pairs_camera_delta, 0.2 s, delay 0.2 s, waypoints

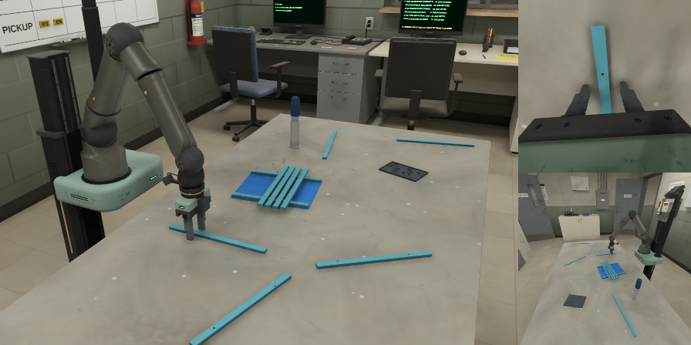R -182 168 1332, 2 91 42, 43 -39 81, 50. Base. Camera 725, -2 -91 -42

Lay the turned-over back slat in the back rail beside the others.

position x=+0 y=+0 z=+0 grip=-39
